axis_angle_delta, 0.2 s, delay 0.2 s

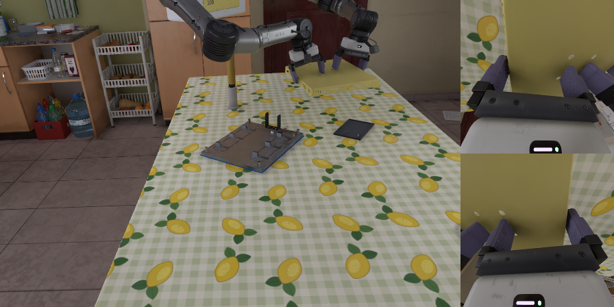R 475 40 167, 16 19 -97, -60 -76 -25, 94. L 571 162 176, -16 -19 -97, -59 -77 25, 94. Base. Camera 1198 -1149 571, -62 63 -47, 74 67 -6

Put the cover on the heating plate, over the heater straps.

right position: 1.7 0.3 1.3; rotation: 0.47 -0.34 -0.81 4.4
left position: 0.8 -2.4 0.5; rotation: -0.53 0.28 -0.80 4.4
